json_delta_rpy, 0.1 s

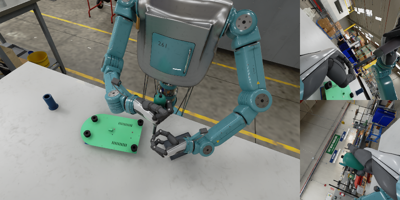R 479 114 1140, -52 72 45, 79 61 -7, 0, tips 66 96 78, 21 36 84, 4 30 66. L 509 63 938, -17 -96 23, -98 18 3, 0, tips 18 -39 107, 20 -51 108, 6 -44 70. Base. Camera 790 129 1490, -61 -19 -77, -38 92 7

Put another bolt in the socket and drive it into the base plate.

{"left": {"position": {"x": 0.0, "y": -0.1, "z": 1.1}}}
